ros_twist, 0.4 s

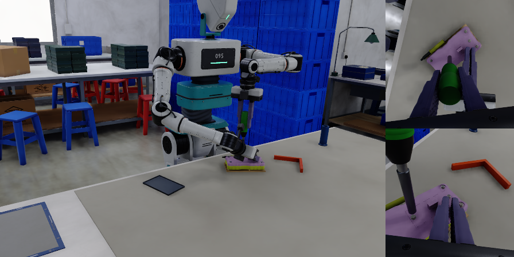R 431 15 819, -22 82 -53, 97 26 0, 5. L 379 -21 970, 0 0 -100, 88 47 0, 32. Base. Camera 1428 -1003 1401, -79 53 -31, 55 83 3

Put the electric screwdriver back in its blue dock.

right_twist: {linear: {x: 0.000, y: 0.000, z: 0.000}, angular: {x: 0.00, y: 0.00, z: 0.00}}
right_gripper: {position: 0.007}
left_twist: {linear: {x: -0.007, y: 0.037, z: 0.046}, angular: {x: 0.00, y: 0.00, z: 0.00}}
left_gripper: {position: 0.000}
cmd_vel: {linear: {x: 0.000, y: 0.000}, angular: {z: 0.000}}
